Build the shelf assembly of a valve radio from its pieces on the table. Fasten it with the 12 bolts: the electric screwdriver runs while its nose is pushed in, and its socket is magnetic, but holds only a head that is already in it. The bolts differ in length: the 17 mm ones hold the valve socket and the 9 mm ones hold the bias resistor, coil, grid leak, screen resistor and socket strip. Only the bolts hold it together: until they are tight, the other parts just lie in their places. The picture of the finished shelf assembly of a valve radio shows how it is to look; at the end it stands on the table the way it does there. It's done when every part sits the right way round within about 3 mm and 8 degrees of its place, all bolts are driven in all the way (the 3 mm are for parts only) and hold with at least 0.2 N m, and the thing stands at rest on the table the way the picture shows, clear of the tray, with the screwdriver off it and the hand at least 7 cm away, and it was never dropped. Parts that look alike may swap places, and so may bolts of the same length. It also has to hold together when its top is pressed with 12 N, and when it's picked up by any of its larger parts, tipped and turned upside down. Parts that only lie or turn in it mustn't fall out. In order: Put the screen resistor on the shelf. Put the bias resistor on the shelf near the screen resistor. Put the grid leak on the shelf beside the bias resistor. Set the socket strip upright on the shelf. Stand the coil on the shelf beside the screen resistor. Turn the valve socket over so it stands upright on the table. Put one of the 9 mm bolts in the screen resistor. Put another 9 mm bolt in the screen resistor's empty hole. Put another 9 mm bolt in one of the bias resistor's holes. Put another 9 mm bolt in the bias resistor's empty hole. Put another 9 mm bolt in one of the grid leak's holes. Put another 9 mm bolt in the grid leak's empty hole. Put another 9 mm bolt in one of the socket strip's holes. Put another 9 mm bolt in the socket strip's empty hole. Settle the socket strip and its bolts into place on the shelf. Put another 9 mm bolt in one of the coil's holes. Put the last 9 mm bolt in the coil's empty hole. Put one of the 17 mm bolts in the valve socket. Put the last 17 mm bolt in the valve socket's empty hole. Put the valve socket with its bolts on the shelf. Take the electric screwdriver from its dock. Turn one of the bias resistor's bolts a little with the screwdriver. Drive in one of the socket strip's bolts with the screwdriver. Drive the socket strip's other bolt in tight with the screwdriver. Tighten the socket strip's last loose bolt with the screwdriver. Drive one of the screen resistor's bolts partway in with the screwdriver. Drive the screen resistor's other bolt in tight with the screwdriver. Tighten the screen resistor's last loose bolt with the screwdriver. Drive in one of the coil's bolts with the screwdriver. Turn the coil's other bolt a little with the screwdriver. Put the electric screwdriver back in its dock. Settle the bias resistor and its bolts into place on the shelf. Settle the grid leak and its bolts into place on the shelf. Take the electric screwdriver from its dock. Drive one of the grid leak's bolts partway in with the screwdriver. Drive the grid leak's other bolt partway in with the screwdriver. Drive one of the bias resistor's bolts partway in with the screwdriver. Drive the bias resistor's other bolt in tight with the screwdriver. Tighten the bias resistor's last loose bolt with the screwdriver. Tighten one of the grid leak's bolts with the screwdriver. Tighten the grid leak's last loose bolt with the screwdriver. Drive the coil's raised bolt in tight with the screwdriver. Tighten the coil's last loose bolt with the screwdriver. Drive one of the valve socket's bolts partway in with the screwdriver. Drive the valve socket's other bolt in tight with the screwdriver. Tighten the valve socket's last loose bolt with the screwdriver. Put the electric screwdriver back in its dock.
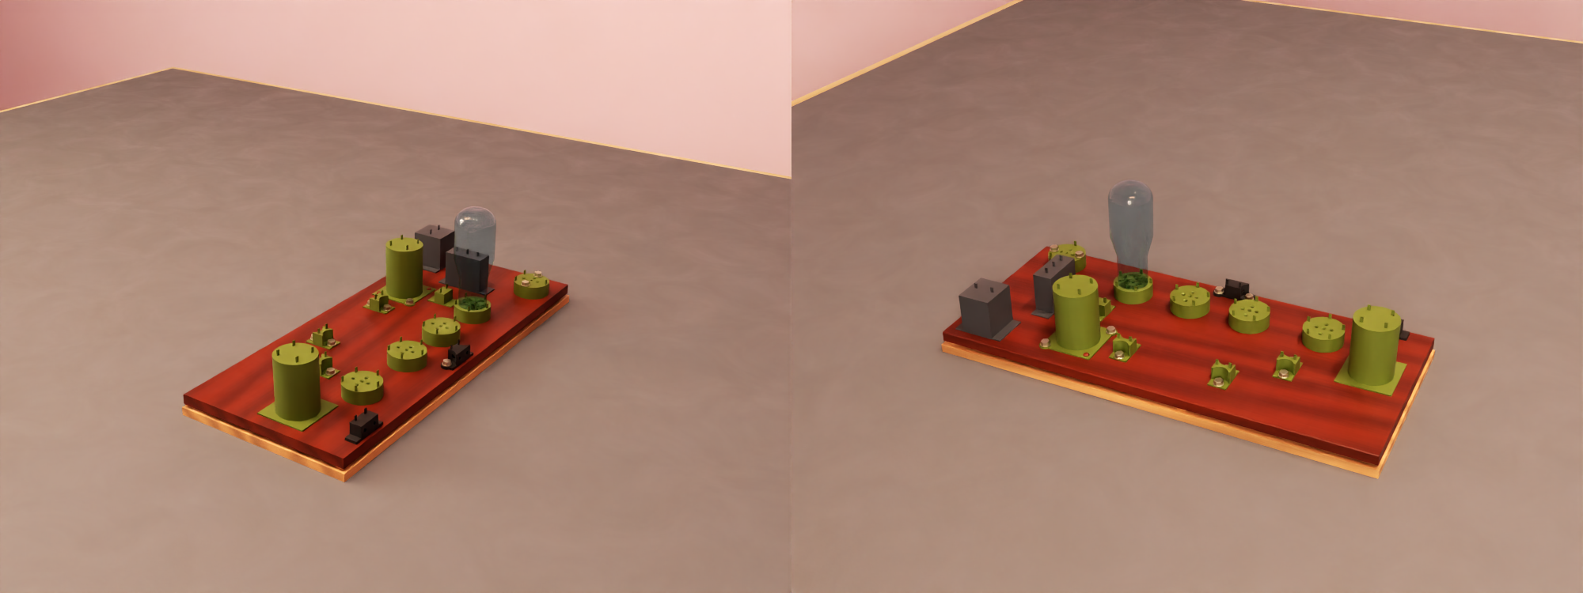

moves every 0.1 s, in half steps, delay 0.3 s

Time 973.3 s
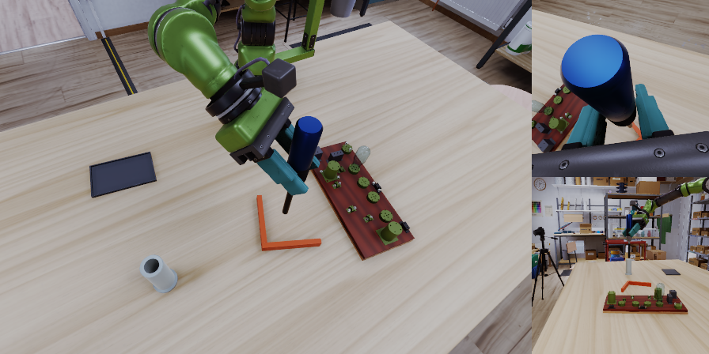C555 R523580307570565470459501409037e500525398

R585524538499490498500
R580534534499490498500
R577544533500490500500
R574554530500492500500
R565558528502492499500
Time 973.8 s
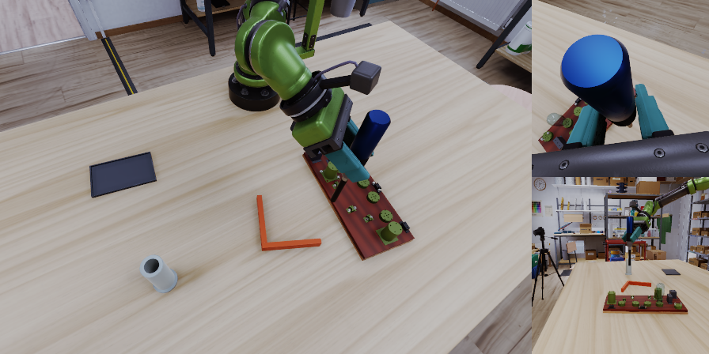C555 R547585317573564476468500405037e505522404

R552558524502494499500
R540552519500496500500
R527544512500496500500
R517534507
R508524502
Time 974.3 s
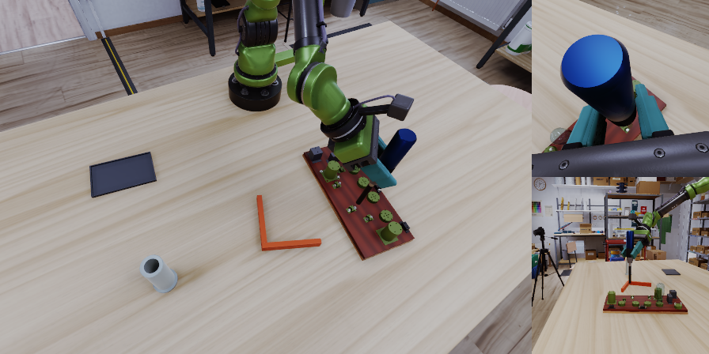C555 R564600325574565481475501403037e510523402

R503512501
hold
R498500501
hold
hold
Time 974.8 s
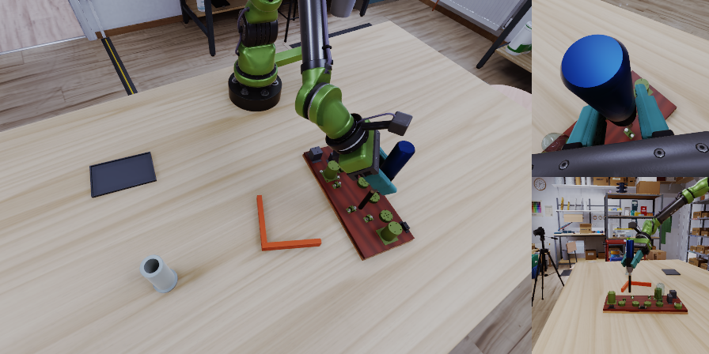C555 R568607326574564483476501403037e512525399

R500498500
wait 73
R500500500
R498504505
R500508512
R498510513
R499512510
R499514507
R500512504
